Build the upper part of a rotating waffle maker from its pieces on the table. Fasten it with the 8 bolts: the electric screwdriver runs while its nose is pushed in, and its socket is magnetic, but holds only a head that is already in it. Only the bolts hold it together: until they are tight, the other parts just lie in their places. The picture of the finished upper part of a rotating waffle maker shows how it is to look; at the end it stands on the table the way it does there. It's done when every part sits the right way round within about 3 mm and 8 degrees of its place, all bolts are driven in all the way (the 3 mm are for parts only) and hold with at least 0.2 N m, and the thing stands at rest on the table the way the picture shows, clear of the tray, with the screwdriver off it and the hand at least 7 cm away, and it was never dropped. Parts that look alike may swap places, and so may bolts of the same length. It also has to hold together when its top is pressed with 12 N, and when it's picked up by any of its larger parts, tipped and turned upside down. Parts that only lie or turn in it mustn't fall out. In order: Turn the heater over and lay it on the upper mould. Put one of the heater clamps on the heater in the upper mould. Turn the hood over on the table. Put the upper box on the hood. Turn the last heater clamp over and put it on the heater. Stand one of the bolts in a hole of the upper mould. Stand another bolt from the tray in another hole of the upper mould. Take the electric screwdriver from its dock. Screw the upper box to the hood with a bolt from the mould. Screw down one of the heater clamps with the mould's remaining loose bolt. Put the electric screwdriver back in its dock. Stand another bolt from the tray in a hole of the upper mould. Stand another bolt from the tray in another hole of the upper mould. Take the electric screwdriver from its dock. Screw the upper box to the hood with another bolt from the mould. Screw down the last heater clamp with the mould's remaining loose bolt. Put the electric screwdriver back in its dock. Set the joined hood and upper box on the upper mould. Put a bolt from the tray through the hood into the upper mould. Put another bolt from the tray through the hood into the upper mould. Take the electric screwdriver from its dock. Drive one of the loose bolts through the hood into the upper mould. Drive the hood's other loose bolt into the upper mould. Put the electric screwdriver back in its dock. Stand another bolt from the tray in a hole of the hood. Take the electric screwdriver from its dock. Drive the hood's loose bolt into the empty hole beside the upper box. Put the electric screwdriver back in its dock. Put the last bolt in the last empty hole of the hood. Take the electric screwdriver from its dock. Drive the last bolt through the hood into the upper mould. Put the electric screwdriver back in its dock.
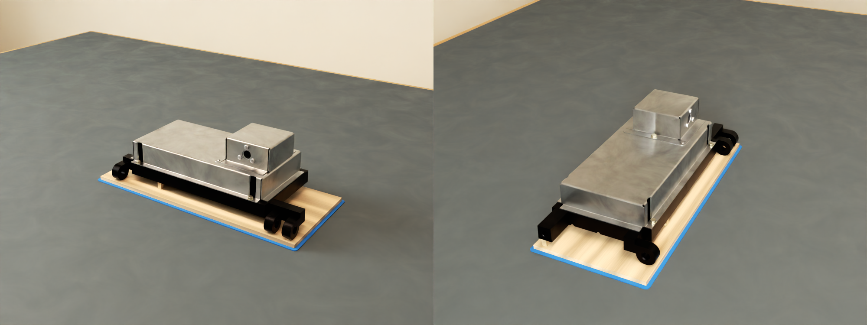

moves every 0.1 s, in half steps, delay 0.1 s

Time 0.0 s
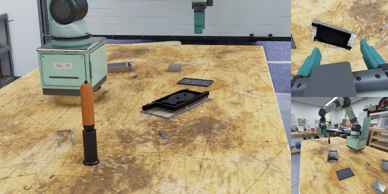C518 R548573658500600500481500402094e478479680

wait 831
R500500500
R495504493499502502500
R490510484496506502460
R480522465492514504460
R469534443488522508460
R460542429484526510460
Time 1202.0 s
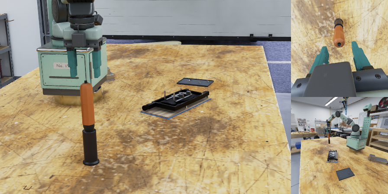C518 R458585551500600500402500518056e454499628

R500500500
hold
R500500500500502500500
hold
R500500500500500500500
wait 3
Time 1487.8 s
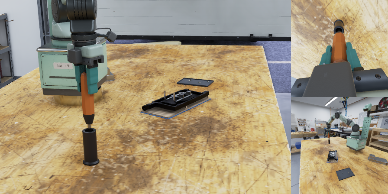C518 R459597551501600500425500566032e457504625

hold
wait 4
R498498499
R498502499
R498506499
R500508500
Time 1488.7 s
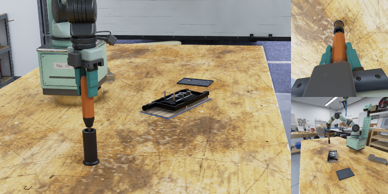C518 R459598551500600500425500566032e457505625

R500508500
R500508500
R498508499
R498508499
R498508499
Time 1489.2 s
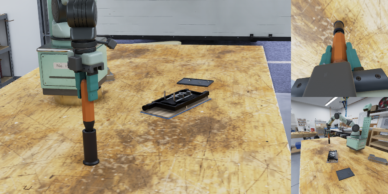C518 R459601551500600500425500566032e457506624

R500506500
R499506502
R499506502
R500496500
hold
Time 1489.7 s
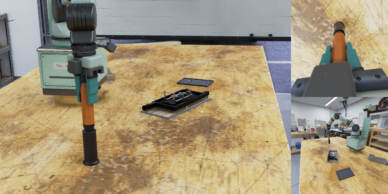C518 R459603550501600500425501566032e457507623

hold
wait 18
R499500502500500500524
hold
hold
hold
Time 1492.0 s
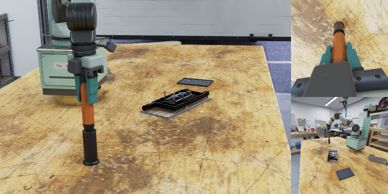C518 R459602551501600500425501566051e457507624

hold
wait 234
R500498500
R502492501
R502480501
R500466500
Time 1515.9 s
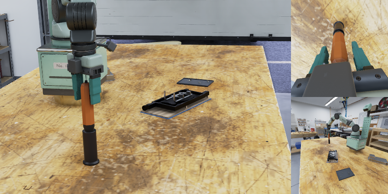C518 R459601551501600500425500566056e457506624

R500456497
R501450498
R507452501
R516458506501498498500
R532470511501492496500
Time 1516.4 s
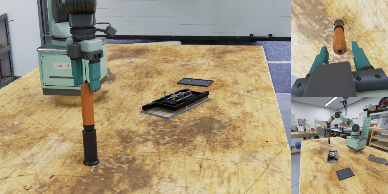C518 R460589551501600500424500565056e456501627

R558484521501488493500
R580498532499484489500
R592504537499480489500
R599508540497478487524
R603512541497478487500
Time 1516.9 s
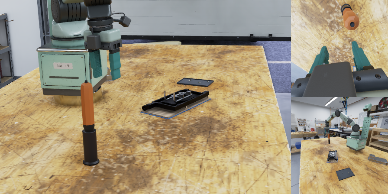C518 R478587558508600500416507555056e461497633

R604512544499480486500
R603510548500480487500
R591508549499480489500
R589508555497480487500
R587508558499480486500
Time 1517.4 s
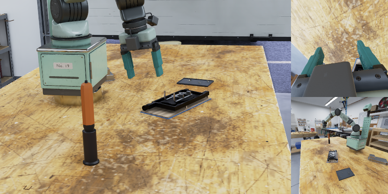C518 R504590570519598501409517538080e467496638

R588506560500480487500
R589504562499480489500
R584504564499480489500
R585506570499480489500
R580506573499482489500
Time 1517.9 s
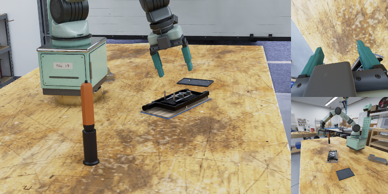C518 R529592587530595505406529519080e473494643

R577506579499482489500
R575506579499480489500
R572506580500480490500
R569506586500482490500
R564506589499482489500
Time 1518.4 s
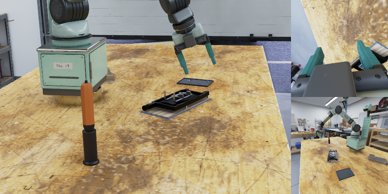C518 R547593606537592510407537504080e478494649

R558506589498482490500
R557508594499482492500
R552508594499482492500
R549508595499482492500
R545508597499482492500
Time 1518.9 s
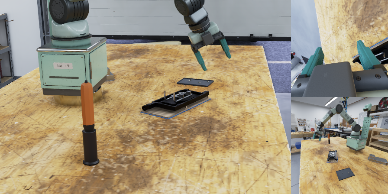C518 R564595633543589515412545487080e482493656

R539508597499484492500
R531510601501484493500
R524510603499482494500
R520510605499482494500
R520508602498482493500
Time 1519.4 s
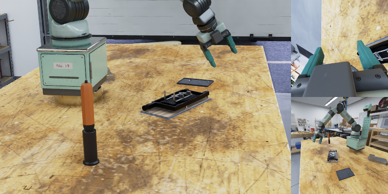C518 R571598656545587521417549475080e486493662

R517508605498482493500
R513508607498482496500
R505508605498484496500
R501508609498484496500
R494510609498484496500
